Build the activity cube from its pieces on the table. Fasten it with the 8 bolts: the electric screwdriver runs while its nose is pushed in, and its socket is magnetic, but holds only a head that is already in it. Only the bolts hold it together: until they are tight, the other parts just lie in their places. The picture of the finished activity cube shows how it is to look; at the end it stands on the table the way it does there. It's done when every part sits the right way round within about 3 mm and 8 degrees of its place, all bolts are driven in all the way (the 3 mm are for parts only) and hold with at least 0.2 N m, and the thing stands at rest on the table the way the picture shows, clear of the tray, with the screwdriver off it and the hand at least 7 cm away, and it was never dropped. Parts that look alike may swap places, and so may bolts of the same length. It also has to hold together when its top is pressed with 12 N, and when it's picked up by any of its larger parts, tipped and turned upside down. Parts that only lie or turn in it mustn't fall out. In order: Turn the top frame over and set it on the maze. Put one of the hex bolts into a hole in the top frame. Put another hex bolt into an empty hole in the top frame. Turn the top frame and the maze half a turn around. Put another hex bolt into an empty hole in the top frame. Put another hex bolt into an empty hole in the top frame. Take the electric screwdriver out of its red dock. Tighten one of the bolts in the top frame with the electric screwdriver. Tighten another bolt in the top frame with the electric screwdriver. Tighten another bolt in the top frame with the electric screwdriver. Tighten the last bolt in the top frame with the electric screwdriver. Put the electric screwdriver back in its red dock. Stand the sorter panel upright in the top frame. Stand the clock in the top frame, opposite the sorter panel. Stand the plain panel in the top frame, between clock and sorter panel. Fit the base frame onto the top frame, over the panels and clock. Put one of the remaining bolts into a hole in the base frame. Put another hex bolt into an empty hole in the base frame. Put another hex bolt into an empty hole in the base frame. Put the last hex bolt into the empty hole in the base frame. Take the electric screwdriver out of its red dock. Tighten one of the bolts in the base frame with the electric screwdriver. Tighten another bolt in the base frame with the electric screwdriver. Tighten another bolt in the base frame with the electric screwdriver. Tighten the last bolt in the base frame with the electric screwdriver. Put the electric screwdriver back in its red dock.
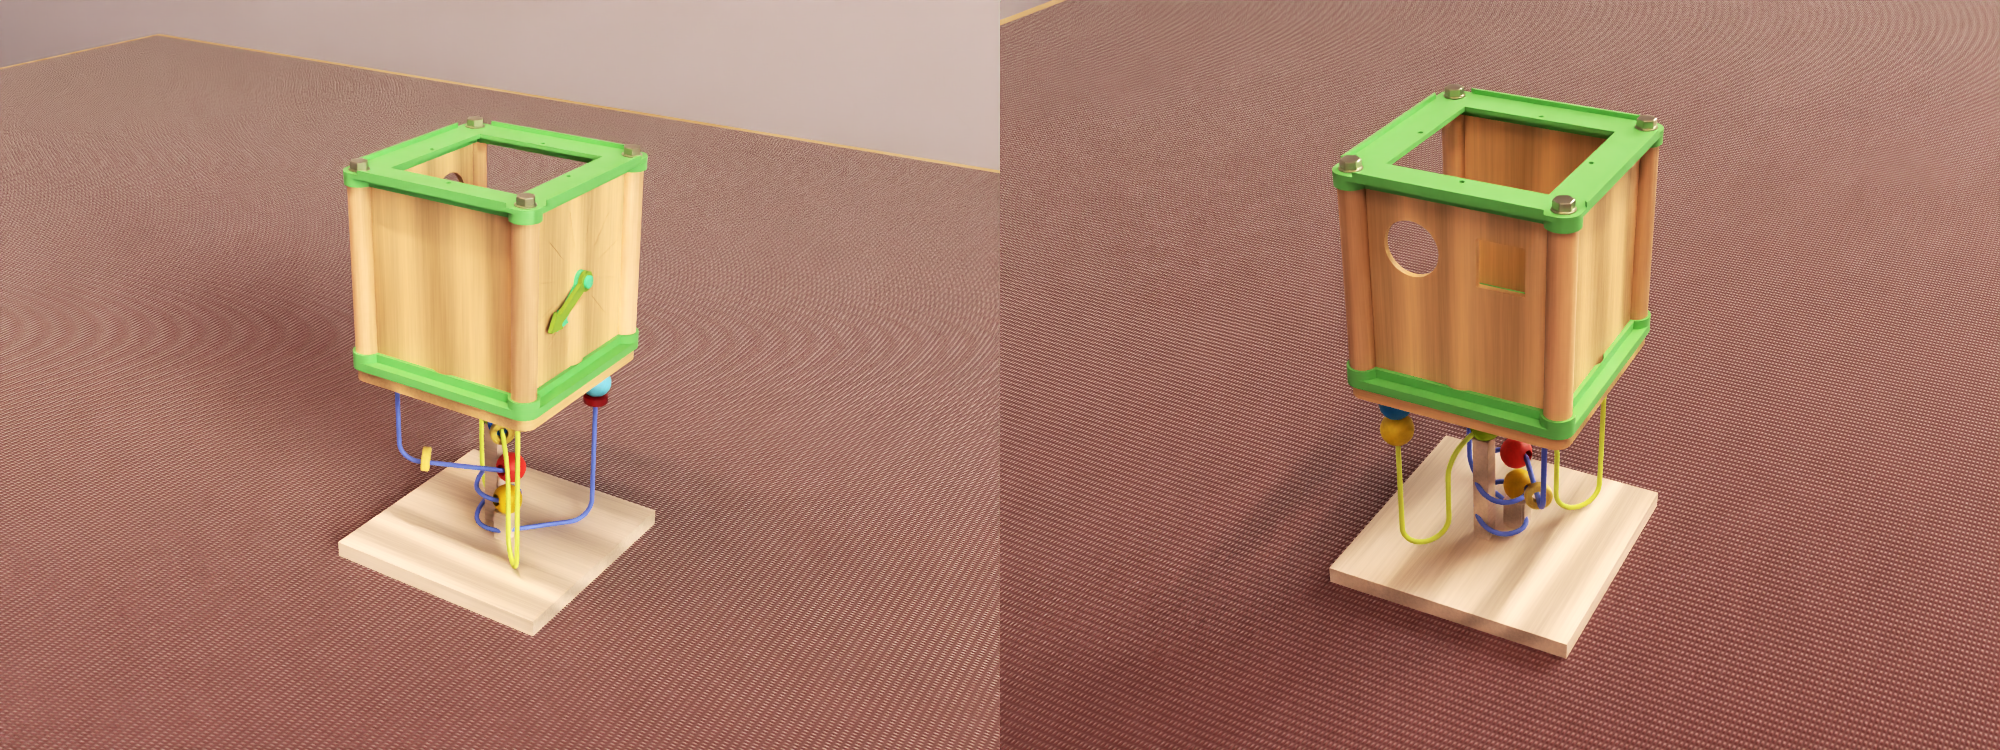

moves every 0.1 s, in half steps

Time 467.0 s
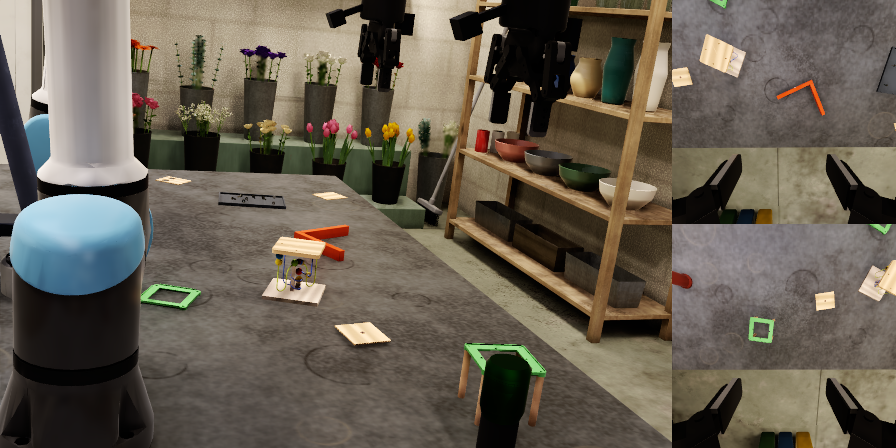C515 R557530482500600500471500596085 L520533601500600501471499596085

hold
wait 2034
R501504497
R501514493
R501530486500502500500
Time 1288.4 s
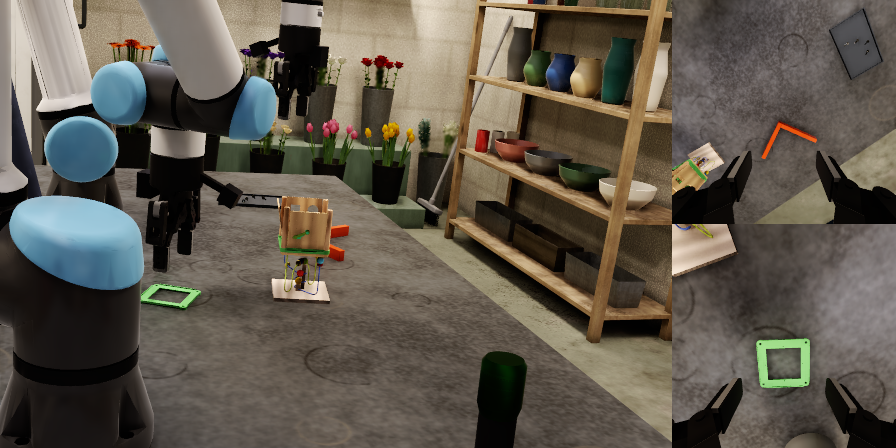C515 R450598528501600500483500401085 L485551623500600501539499592068

R496538497501494502500
R500524500
R502512499
hold
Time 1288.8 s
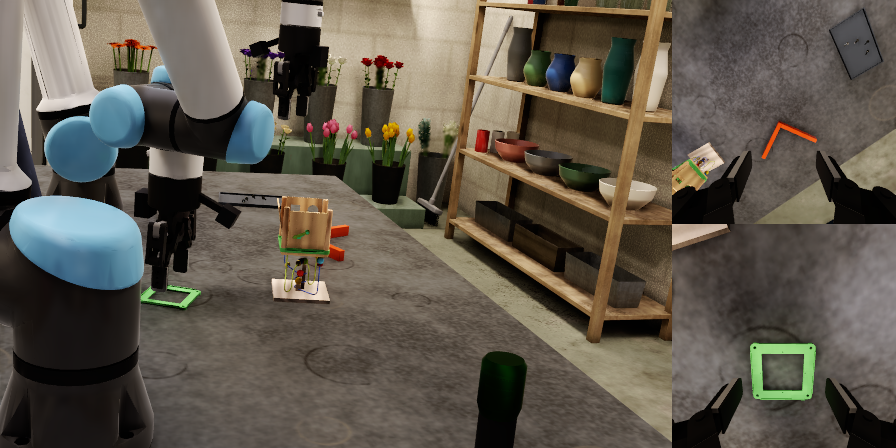C515 R450604528500600500486500401085 L485551623500600501539499592068

hold
R500500500
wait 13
R500502500
R500504500
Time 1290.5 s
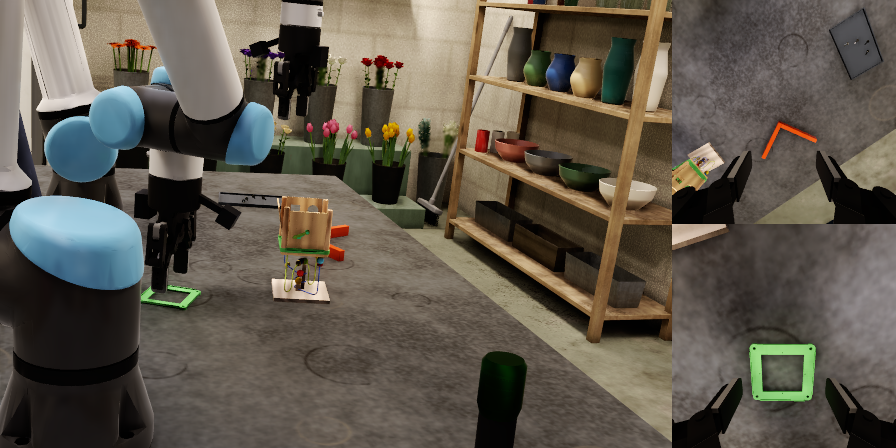C515 R450604528500600500486500401085 L485551623500600501539499592068

R501506502
R499508503500502500496
R498510501
R498510501500500500495
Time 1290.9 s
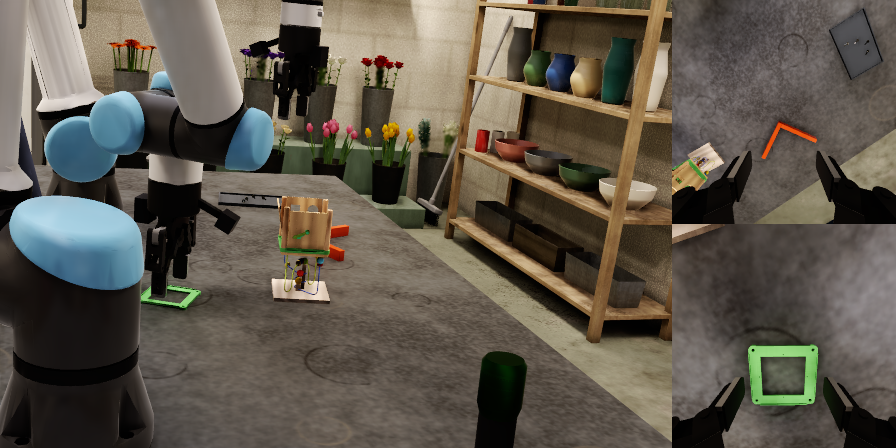C515 R450606528500600500485500401079 L485551623500600501539499592068

R499508503
R499508503
R500510500
R500512500
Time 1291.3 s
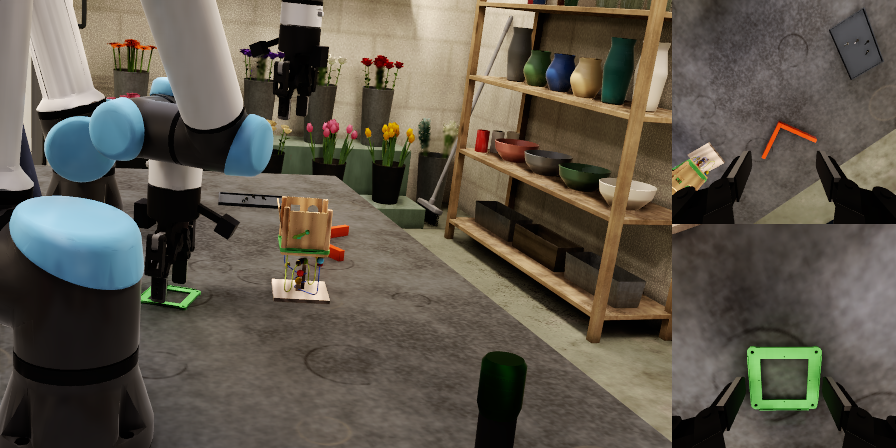C515 R450608528500600500485500401080 L485551623500600501539499592068

R500510500
R500506500
hold
hold
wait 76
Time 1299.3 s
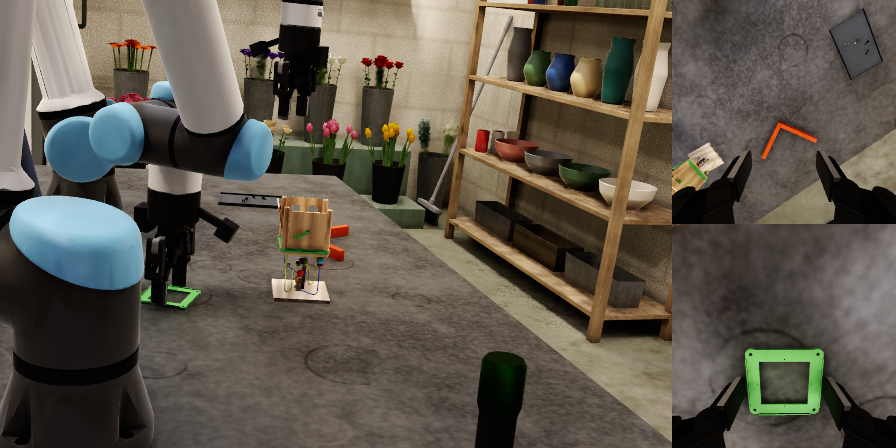C515 R450609528500600500485500401080 L485551623500600501539499592068

R500500500500500500497
hold
R500500500500500500494
hold
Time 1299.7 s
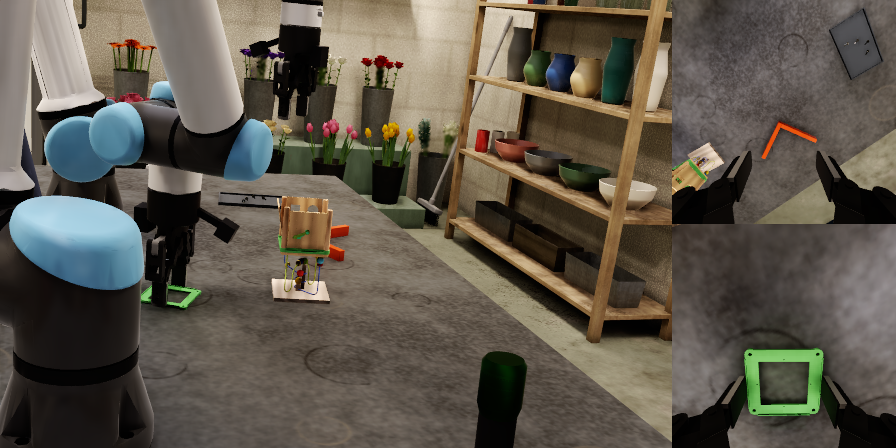C515 R450609528500600500485500401075 L485551623500600501539499592068

R500500500500500500495
hold
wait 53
R500496500 L500502496498498501503
R500488500 L501504490492492502503
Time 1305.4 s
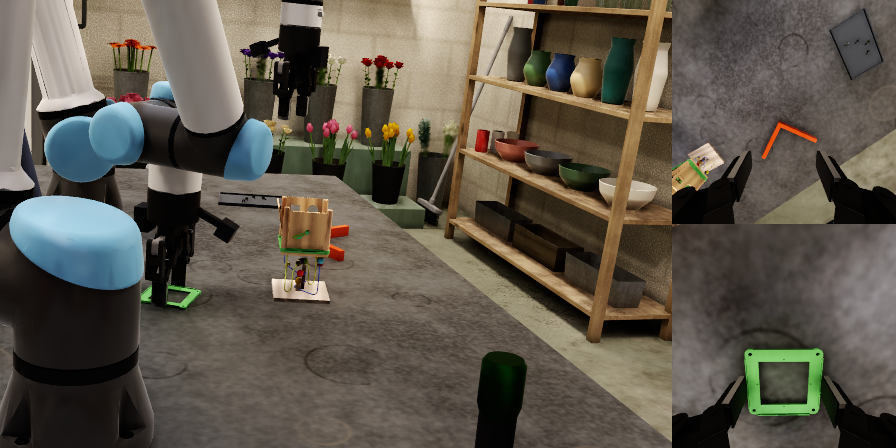C515 R450609528500600500485500401074 L485551623500600501539500592068

R500476500500500500490 L506506481484480504490
R498462501 L509510470476470506500
R501450502 L513514461470462507494
R504438503 L515518456464456513500
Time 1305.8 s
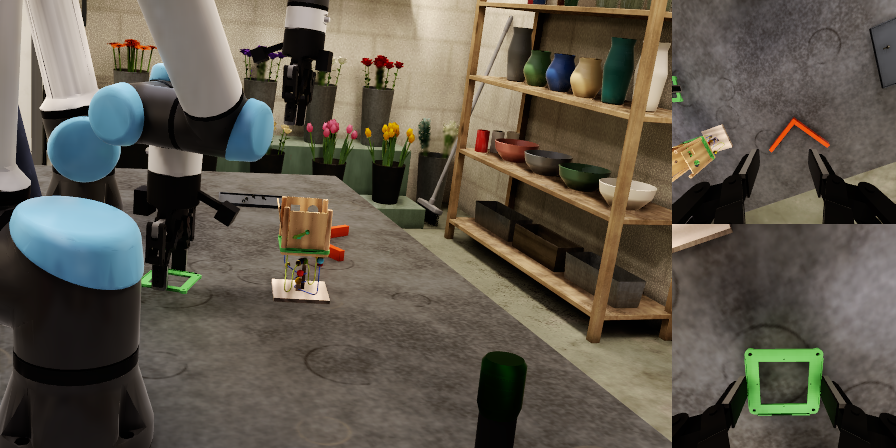C515 R450601529500600500485500401074 L487553617497599484519516597054

R512428505500496500500 L516520453461452516492
R520420507500494500500 L516520453461454521500
R531414511498492501500 L516522450460456524493
R539410513496490500500 L517522452462458527500
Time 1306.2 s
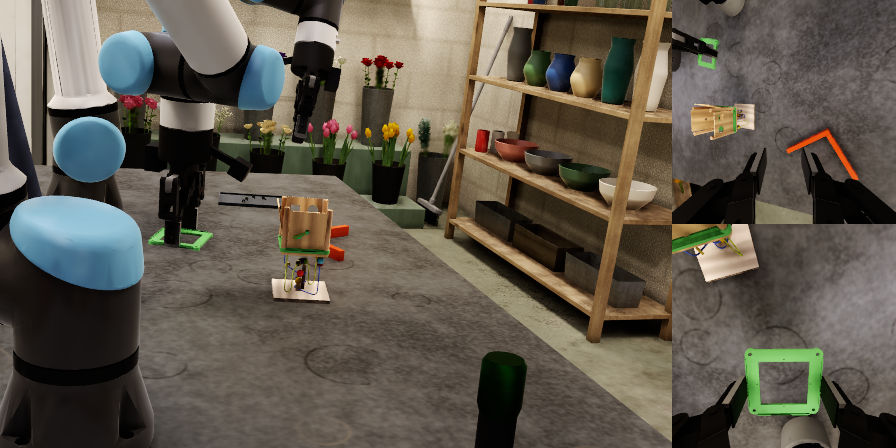C515 R454584530500600501489501401074 L490558606493590456481542589040

R545410516497490499500 L516522455463458532493
R552412520497490499500 L516524455463460533500
R557418521498488501500 L515526456464462535493
R563424528498488501500 L515528456464464538500
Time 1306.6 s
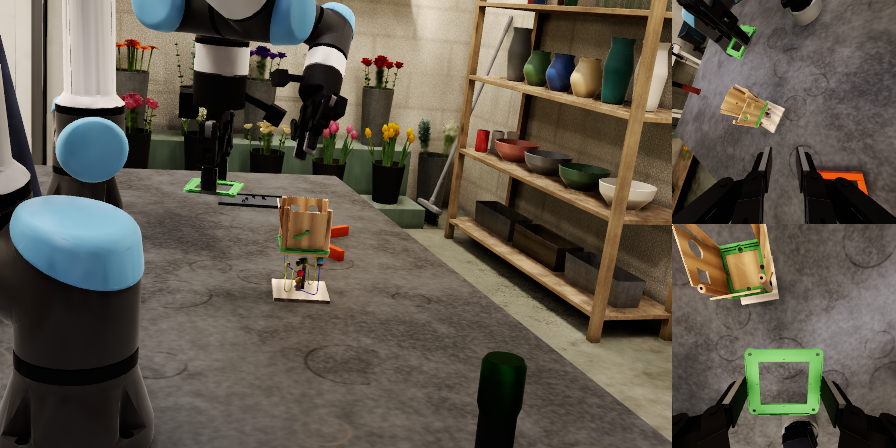C515 R465565534500600500498500400074 L493563596489573432445552565028

R566438530497490499500 L515526456465468540492
R573452534497490499500 L515528456464470542500
R578474535500488500500 L514528458463472545494
R580500534500488500500 L512528459465476549500
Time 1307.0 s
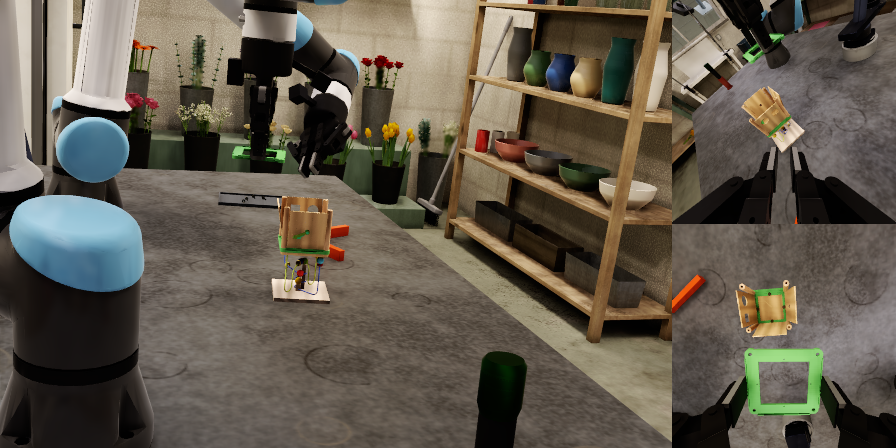C515 R480554541499600499506499400074 L496569586487549414418543537015

R573524531499490498500 L514528458466480550494
R559546525499492498500 L514528458466482550500
R540556519 L514528458467486548497
R520552512502498499500 L511526458472490540500
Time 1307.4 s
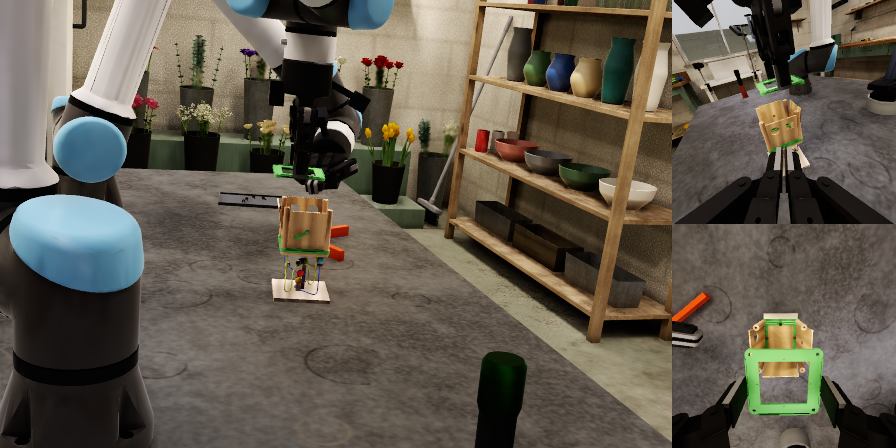C515 R493563546499600498512498401074 L499574577485522404403515518004

R510542506 L507522458479494532500
R504530503 L502514458486498521500
R500516500 L502506465492498511500
L497502474
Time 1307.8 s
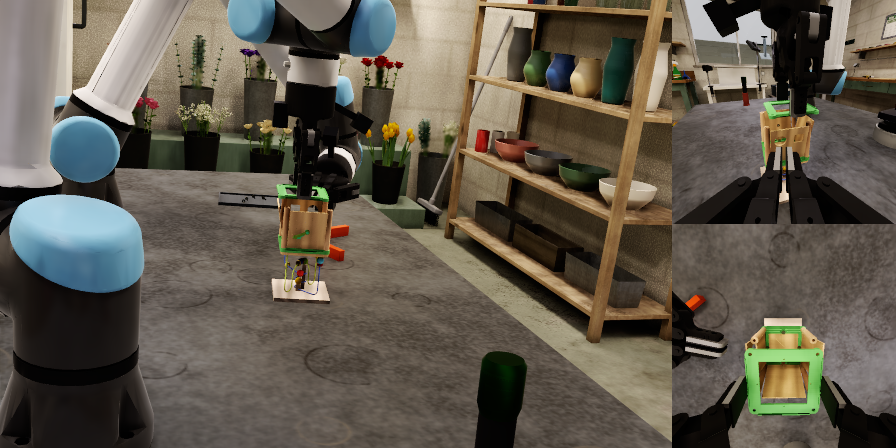C515 R495569547500600499512499401074 L500578568486509402401500515004

L497502486
R500500500
hold
hold
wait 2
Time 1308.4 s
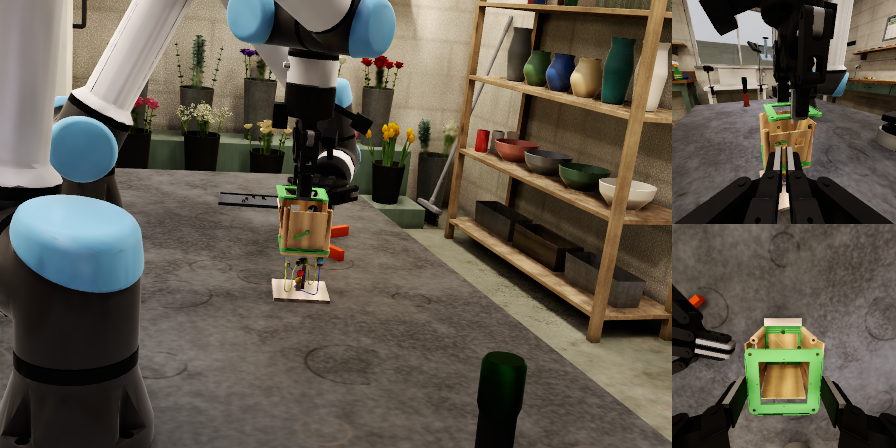C515 R495569547500600499512499401074 L500578567486509401401500514004

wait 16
R503502501
R507502501499500507500
R510504501500500516500
R513506502500500521500
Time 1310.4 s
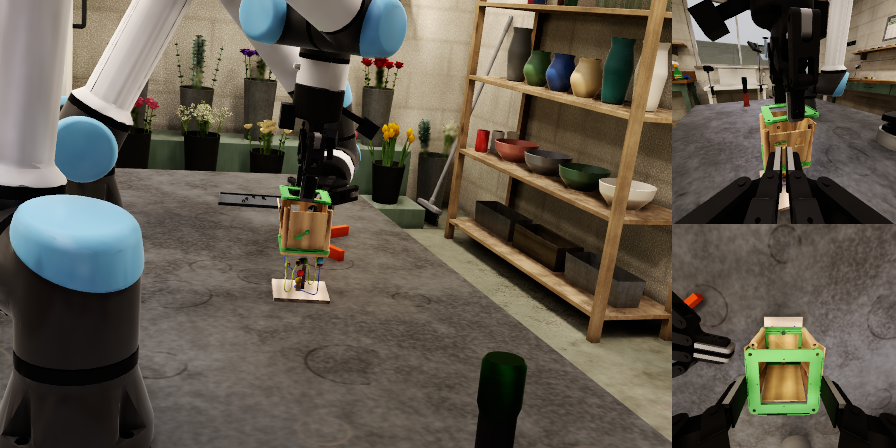C515 R496570547493600499513500401074 L500578567486509401401500514004

R513506502499500519500
R510506501498500513500
R504504503
R500504500501500502500
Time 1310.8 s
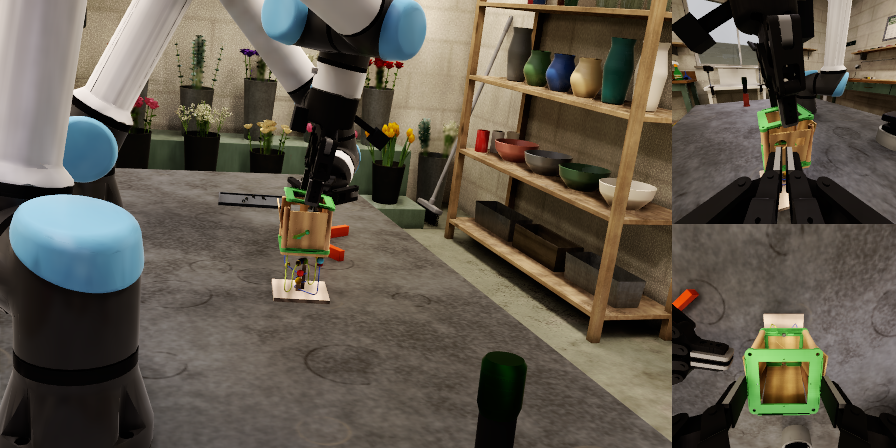C515 R498571548485599498512500401074 L500578567486509401401500514004

R497502499
hold
R495502498
hold
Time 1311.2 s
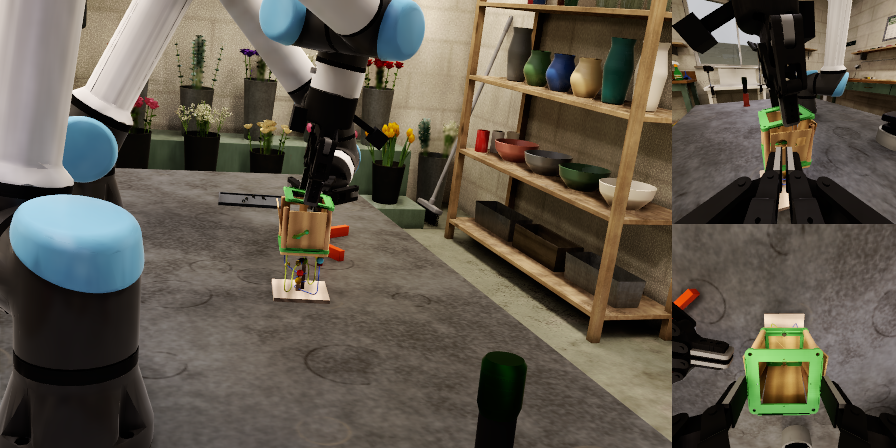C515 R497571547485599498513500401074 L500578567486509401401500514004

hold
hold
hold
R498504501
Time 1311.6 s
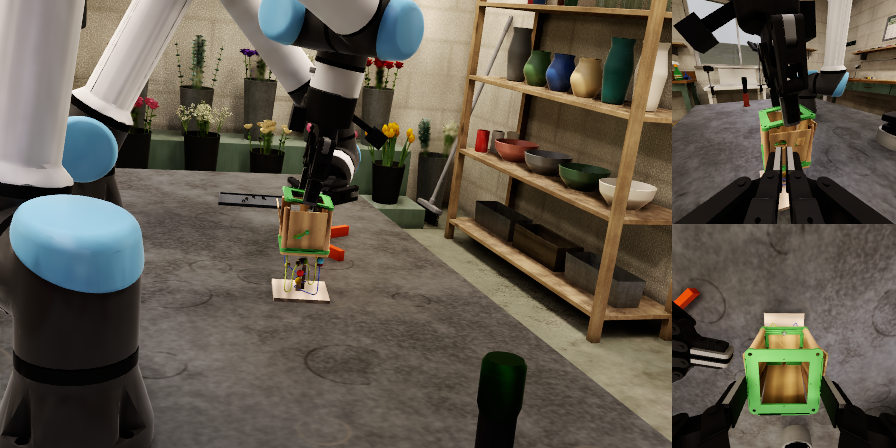C515 R497571547485599498512500401074 L500578567486509401401500514004

R499504503
hold
R498504501500500500500
R497506499501500497500
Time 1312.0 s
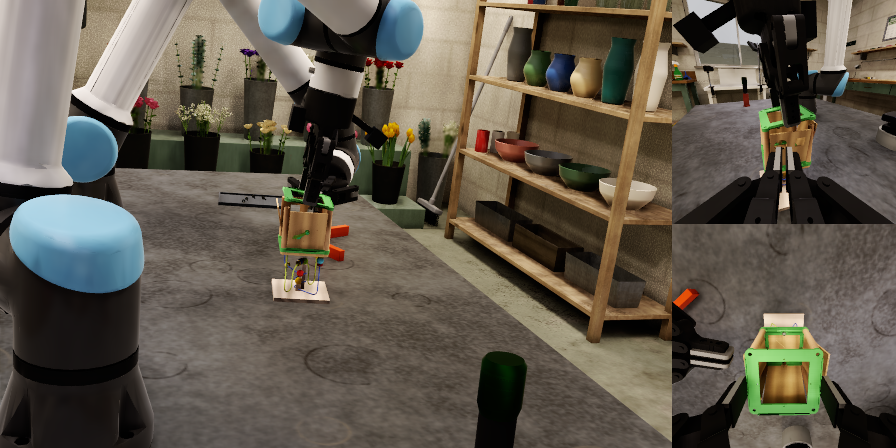C515 R497571547486599498512499401074 L500578567486509401401500514004

R497508499502500492500
R497508499503500489500
R497508499503500489500
R497508499502500492500
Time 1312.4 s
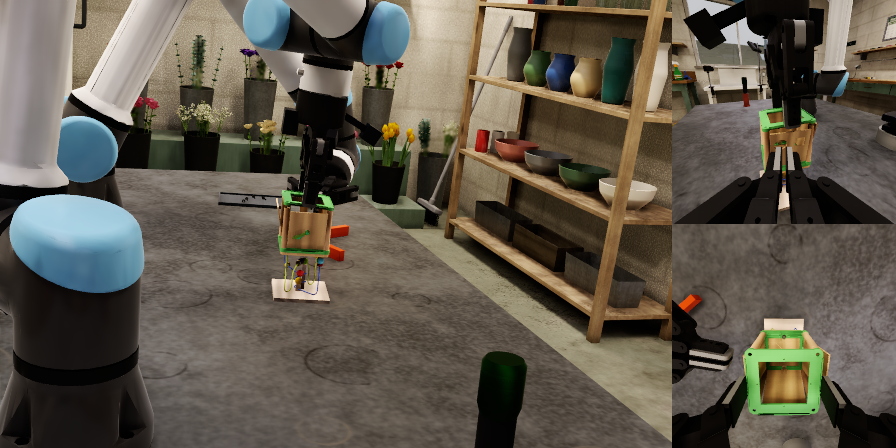C515 R497572547495600499512500401074 L500578567486509401401500514004

R499508498501500493500
R500508500502500495500
R500508500503500496500
R499508498501500497500
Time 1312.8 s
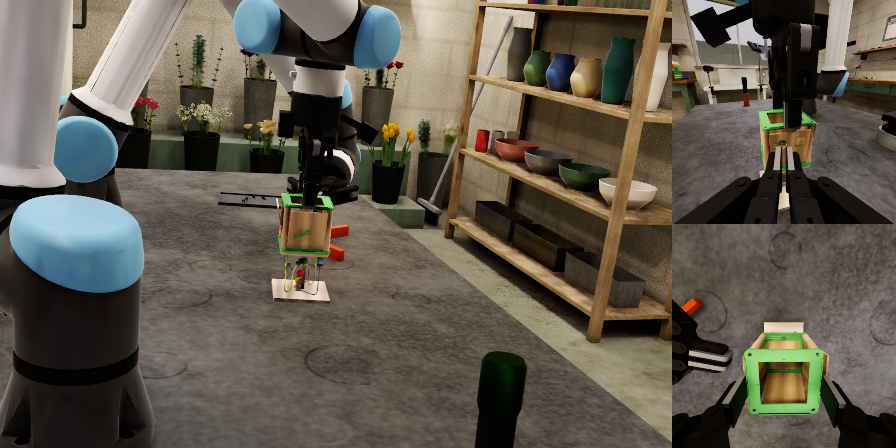C515 R497572547499600499512499401074 L500578567486509401401500514004

R500506500501500497500
hold
hold
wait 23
R500502500
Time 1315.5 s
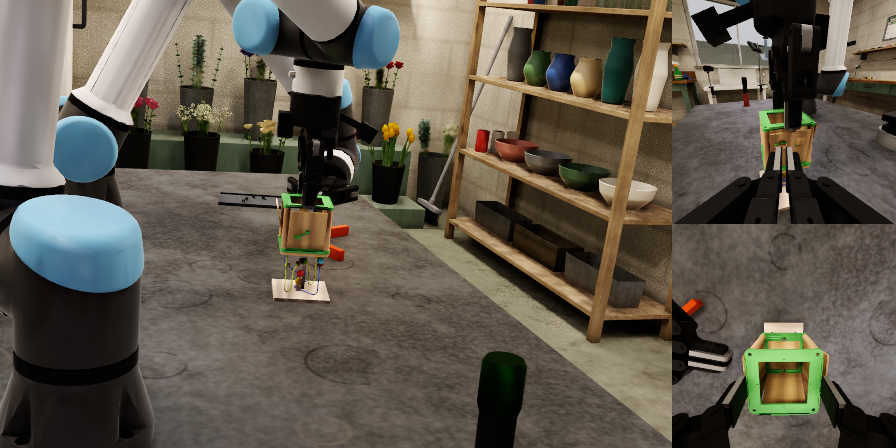C515 R497573547500600499512499401074 L500578567486509401401500514004

R500500500
R500496500
R500492500500500500500
R501492502
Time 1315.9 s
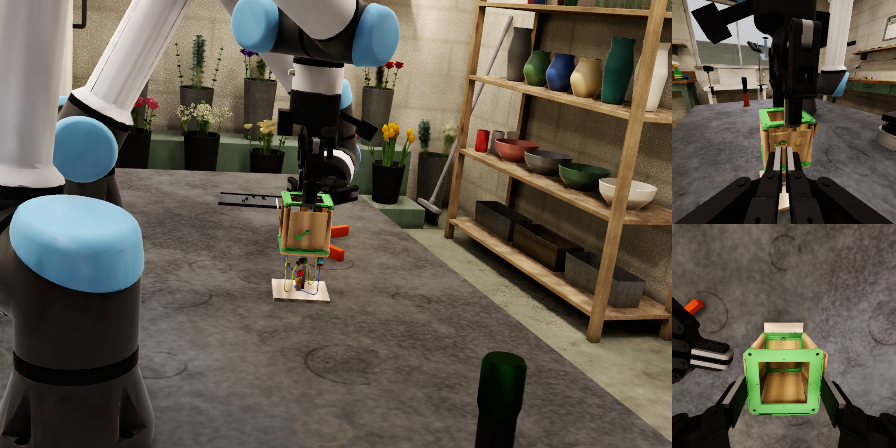C515 R497571547500600500512500401074 L500578567486509401401500514004

R501494502
hold
R499498498
hold
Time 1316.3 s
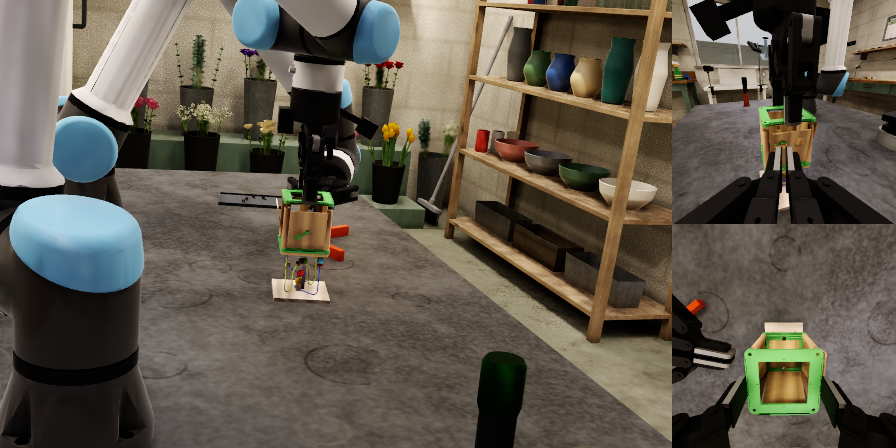C515 R497571547500600500512500401074 L500578567486509401401500514004

hold
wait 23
R501500502499500507500
R503500501499500514500
R504498500497500520500
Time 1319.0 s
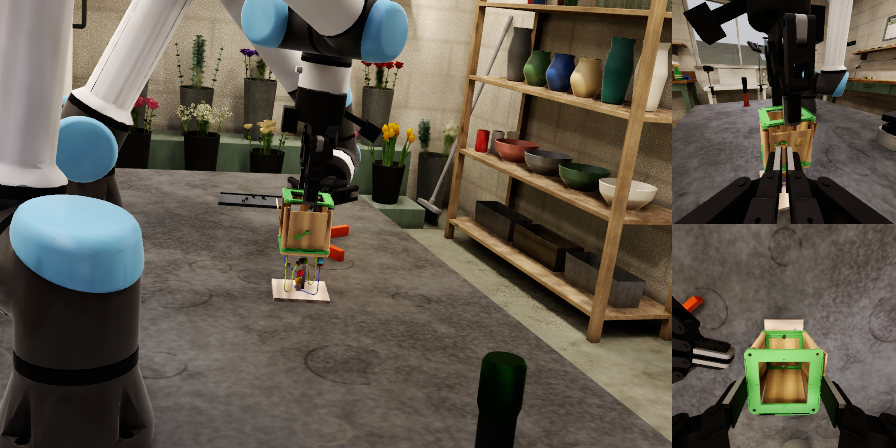C515 R497571547493600499512500401074 L500578567486509401401500514004

R504496500497500520500
R503500501499500514500
R503504501499500507500
R500506500499500503500
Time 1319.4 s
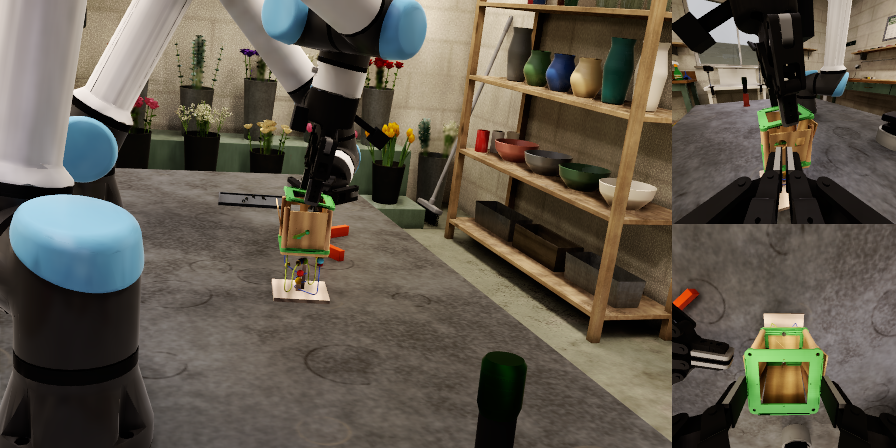C515 R498571547485599498513500401074 L500578567486509401401500514004

hold
R498502501
R496502500
hold
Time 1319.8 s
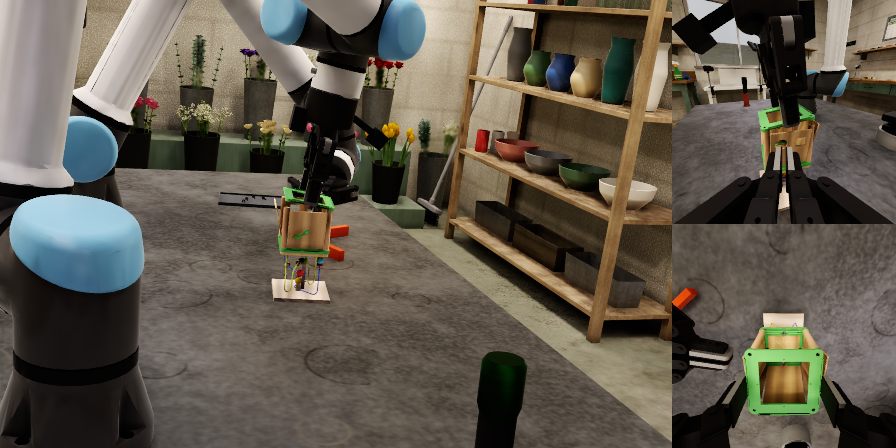C515 R497571547485599497512499401074 L500578567486509401401500514004

R496502497
hold
R499504498
R500504500
R499504503
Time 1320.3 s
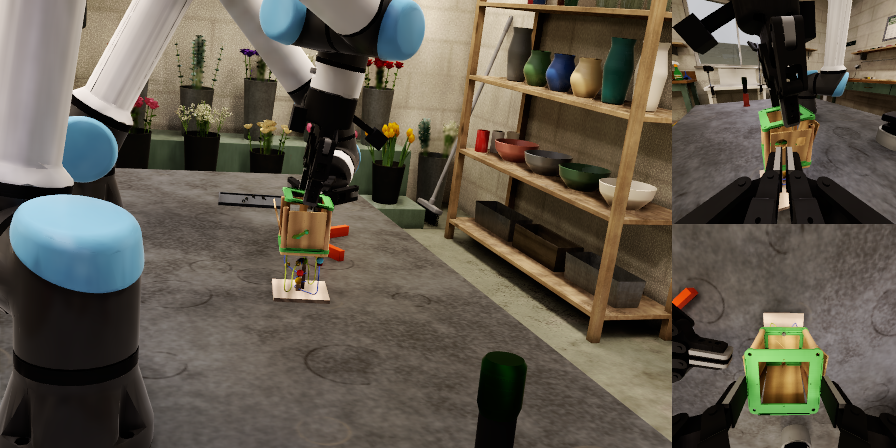C515 R497571547485599497513499401074 L500578567486509401401500514004

hold
hold
R497504499502500499500
R497506499503500494500
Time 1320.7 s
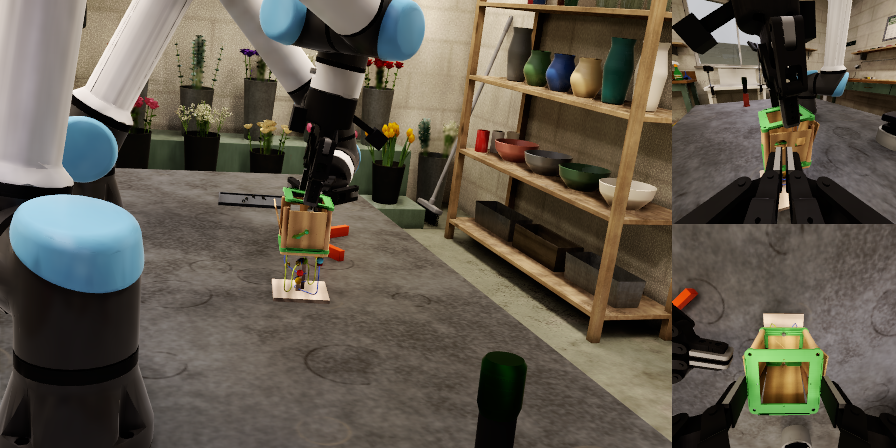C515 R497571547486599497512499401074 L500578567486509401401500514004

R497508499503500489500
R497508499503500489500
R496508502501500490500
R496508502501500493500
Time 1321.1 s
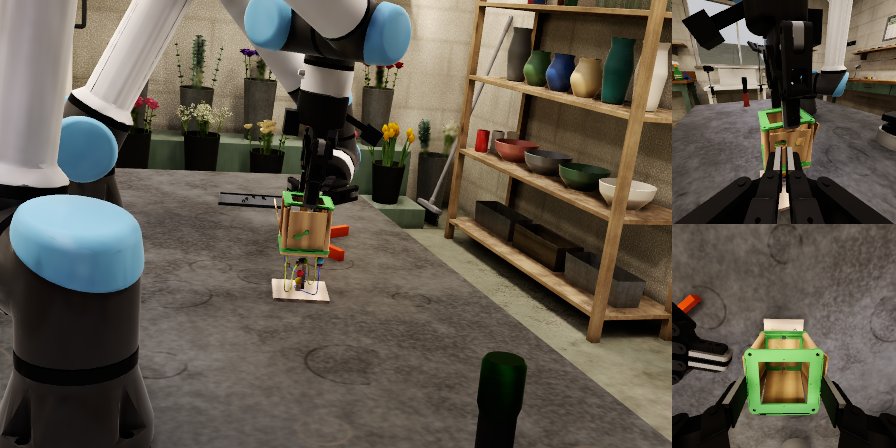C515 R497572547493600498513499401074 L500578567486509401401500514004

R498508501502500495500
R497508499503500496500
R498508501501500497500
R498508501501500497500
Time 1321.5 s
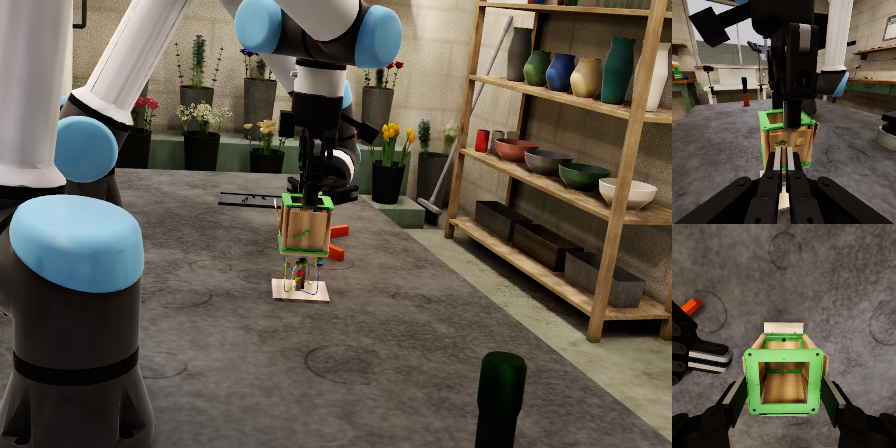C515 R497573547499600499512499401074 L500578567486509401401500514004

hold
hold
hold
hold
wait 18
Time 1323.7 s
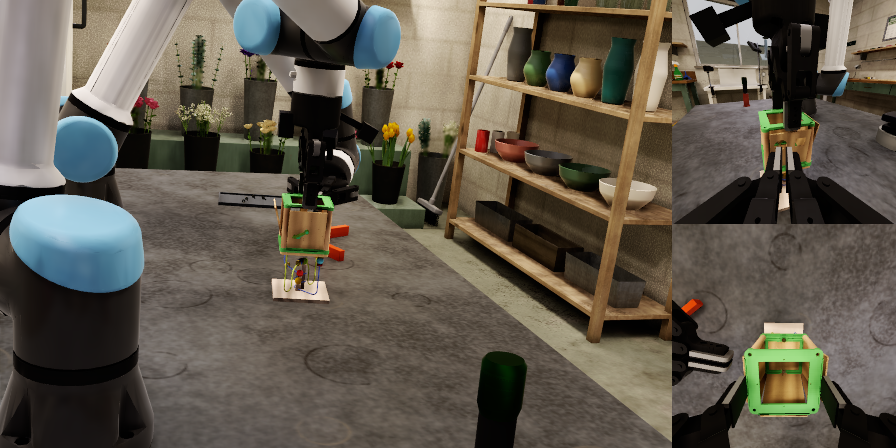C515 R497573548499600499512499401074 L500578567486509401401500514004

hold
R500506500
R500504500
R500500500
R500498500
R500494500
R502492499
R502494499
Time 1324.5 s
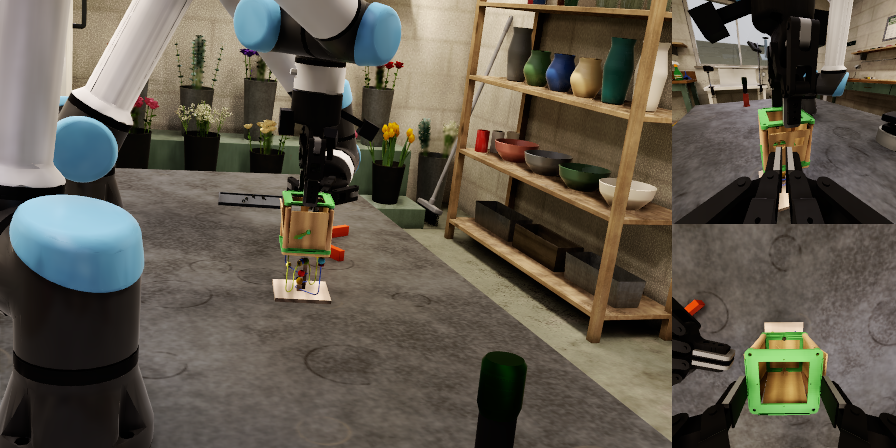C515 R497571547500600499512499401074 L500578567486509401401500514004

R500498500
hold
hold
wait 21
R500498500499500503500
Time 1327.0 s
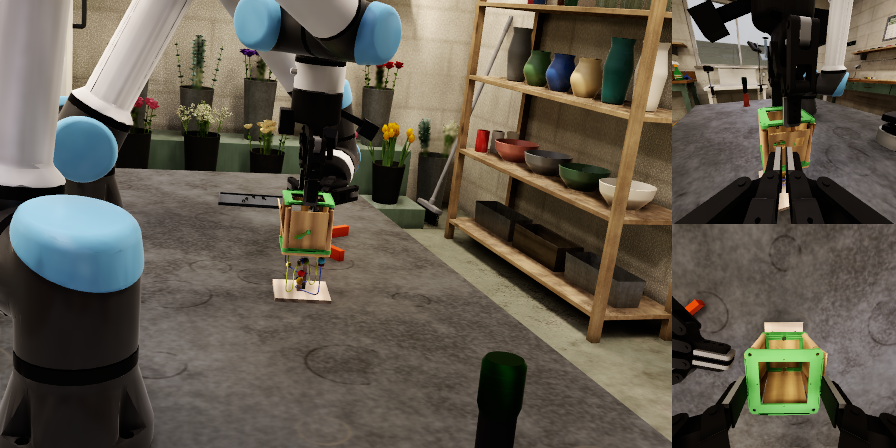C515 R497571547499600499512499401074 L500578567486509401401500514004

R502498499499500510500
R504498500498498517500
R505498502498498522500
R503498501498500517500
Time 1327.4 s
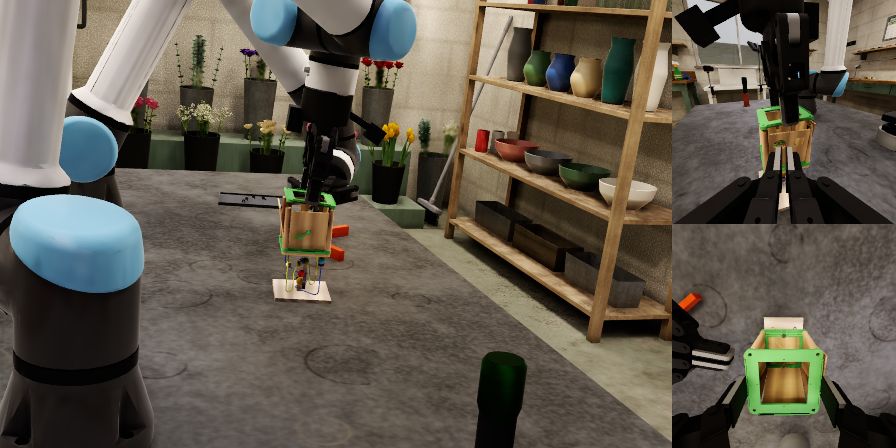C515 R498571548489599498514500401074 L500578567486509401401500514004

R502502499499500510500
R502504499498500505500
R500504500
hold
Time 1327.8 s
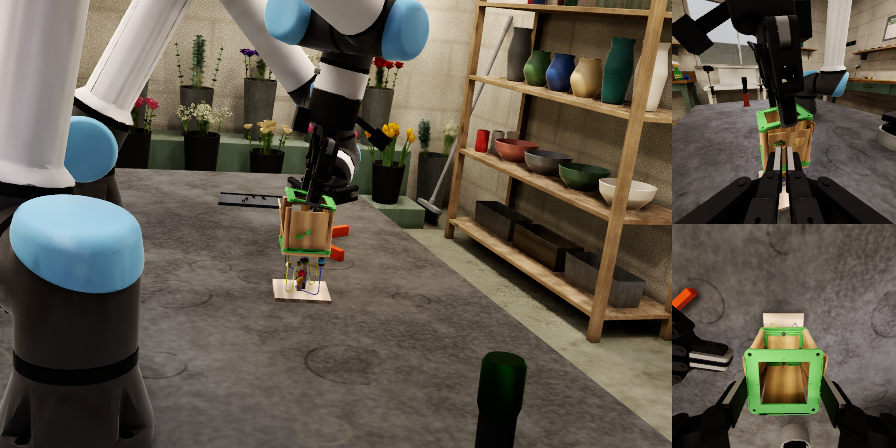C515 R498571547484599497513499401074 L500578567486509401401500514004

R496500500
hold
R496502497
hold
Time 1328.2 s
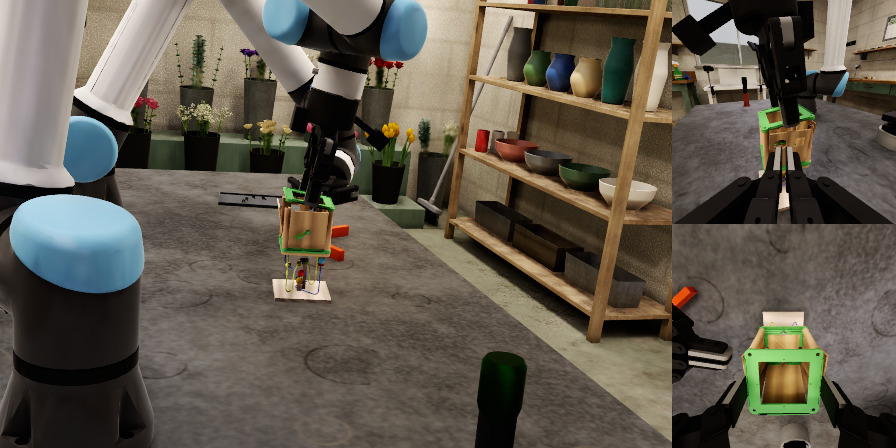C515 R497572547484599497513499401074 L500578567486509401401500514004

R500500500
hold
R499502503
hold
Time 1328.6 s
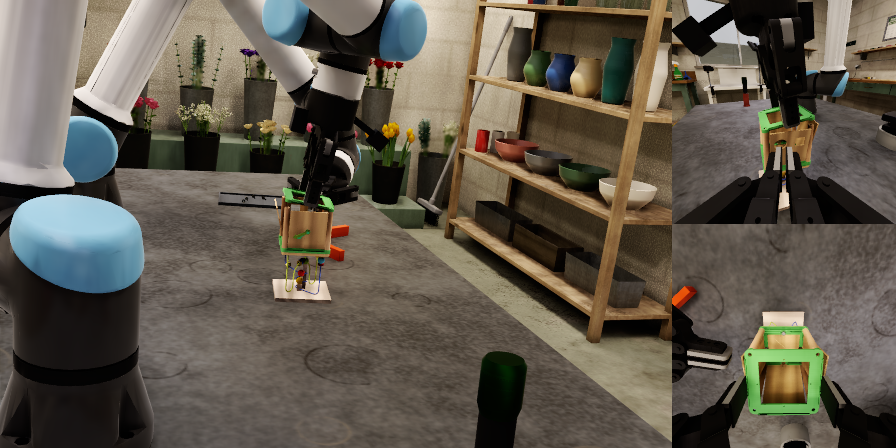C515 R497572547484599497513499401074 L500578567486509401401500514004

hold
R500502500502500499500
R500504500502500495500
R498504501501500490500
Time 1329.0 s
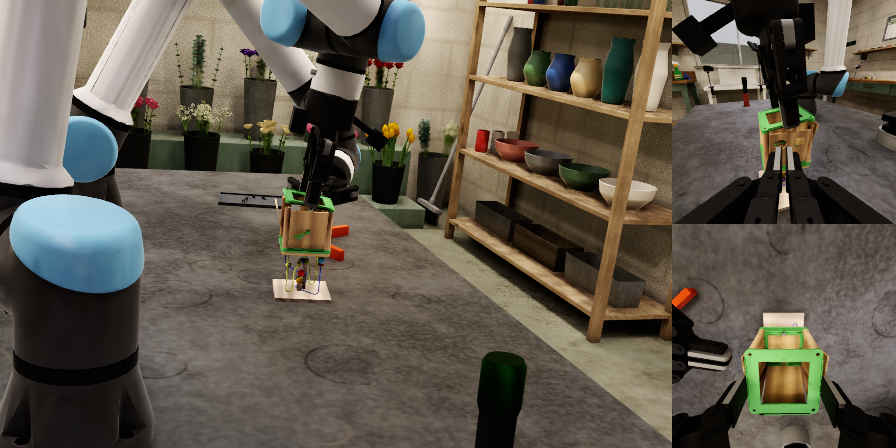C515 R497572547486599497513499401074 L500578567486509401401500514004

R497504499502500487500
R497506499503500489500
R500506500501500490500
R498504501502500492500
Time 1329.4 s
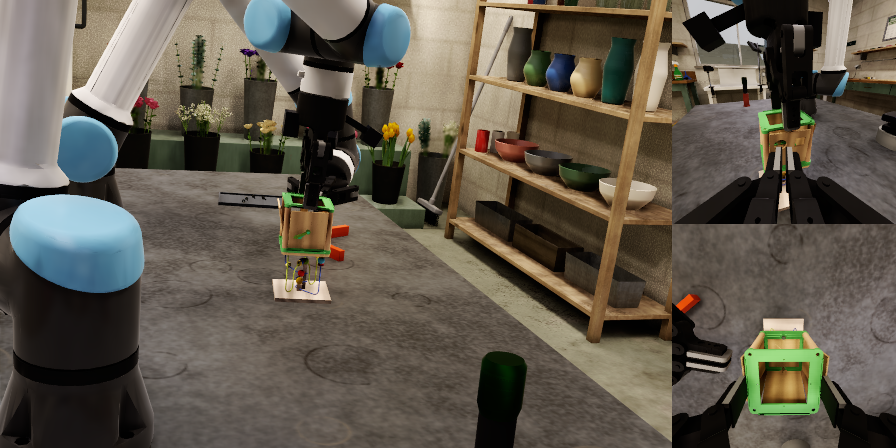C515 R497573547495600498513499401074 L500578567486509401401500514004

R500504500502500495500
R500504500502500495500
hold
R498502501501500497500
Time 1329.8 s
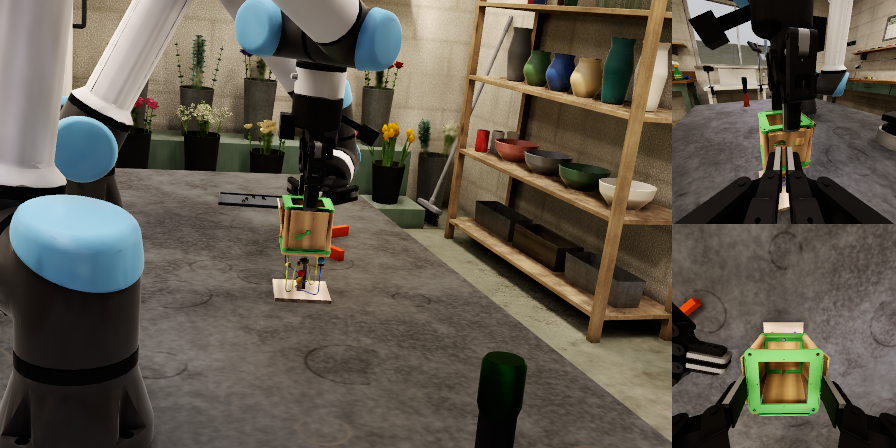C515 R497573547499600499513499401074 L500578567486509401401500514004

hold
R500502500
R500502500
hold
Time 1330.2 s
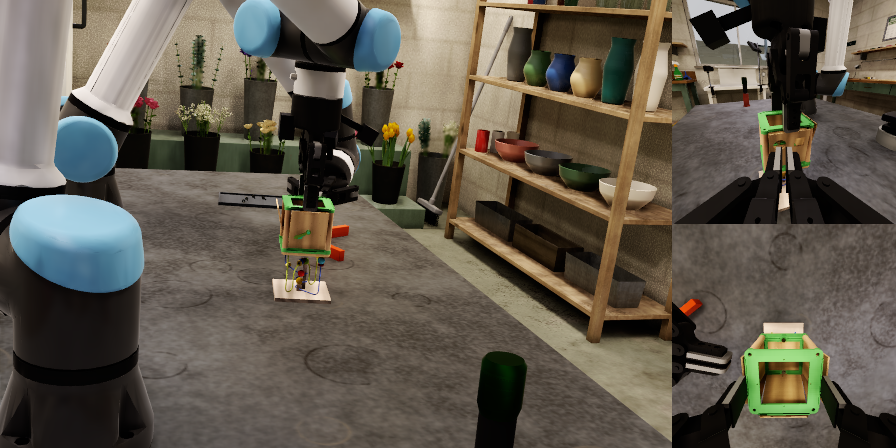C515 R497573547500600499513499401074 L500578567486509401401500514004

hold
hold
hold
hold
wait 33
